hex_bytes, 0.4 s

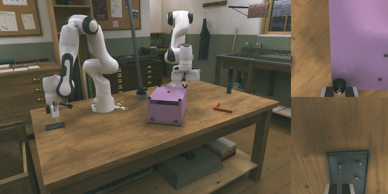R -593 542 1243, 0 100 0, 40 0 -92, 8. L 276 403 1463, 0 100 -2, -96 1 27, 17. Camera 592, -1 32 95, 100 3 0

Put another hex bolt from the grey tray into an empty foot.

800800800800800800E3E8008007EA800800800C9A
